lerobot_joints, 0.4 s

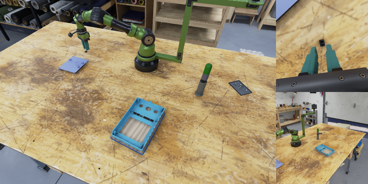R joints 57 60 -58 82 30 79 60, -9 -501 796, 0 0 -100, -43 -90 0, 23. Camera 924 304 1481, -65 -26 -72, -36 93 -2
{"j1.pos": 57.1, "j2.pos": 59.8, "j3.pos": -57.9, "j4.pos": 82.3, "j5.pos": 30.0, "j6.pos": 79.4, "j7.pos": 60.0, "grip.pos": 24}

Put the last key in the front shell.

{"j1.pos": 57.1, "j2.pos": 62.6, "j3.pos": -58.8, "j4.pos": 82.0, "j5.pos": 33.2, "j6.pos": 79.1, "j7.pos": 58.8, "grip.pos": 24}
